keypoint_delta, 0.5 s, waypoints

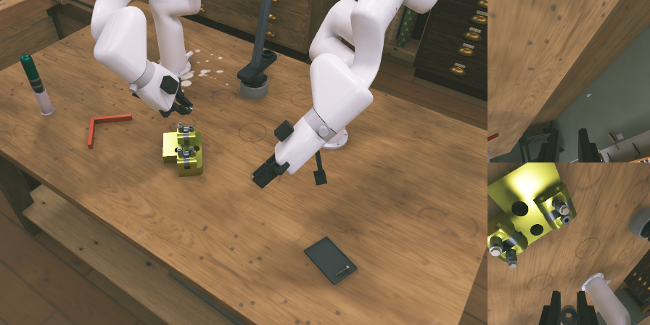R -164 740 927, 53 81 25, 25 -43 87, 15. L 51 708 645, -70 67 -26, -4 -40 -92, 18. Camera 947, 0 72 69, 100 -1 0

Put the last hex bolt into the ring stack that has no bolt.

R566506534382530497369548490 L592563436587557493558538494
